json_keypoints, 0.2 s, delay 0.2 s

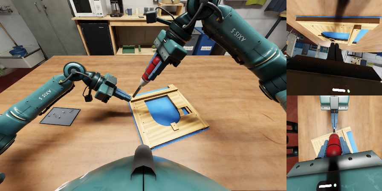R 431 -25 235, -1 50 -86, 97 20 11, 34. L 430 66 111, 0 -79 -62, 100 0 0, 2. Base. Head 0 44. Camera 112 0 433, 72 0 -69, 0 -100 0
{"right": {"points": [432.1, -85.8, 339.1, 404.3, -31.0, 232.5, 457.2, -20.0, 238.2]}, "left": {"points": [430.0, 160.7, 184.9, 440.9, 66.2, 111.1, 419.3, 66.2, 111.0]}, "base": [0.0, 0.0, 0.000], "head": [0.001, 0.767]}

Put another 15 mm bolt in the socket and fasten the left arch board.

{"right": {"points": [431.9, -86.1, 340.0, 420.7, -27.7, 235.2, 440.5, -23.6, 237.4]}, "left": {"points": [429.5, 155.7, 185.4, 439.6, 61.1, 111.5, 419.6, 61.1, 111.5]}}
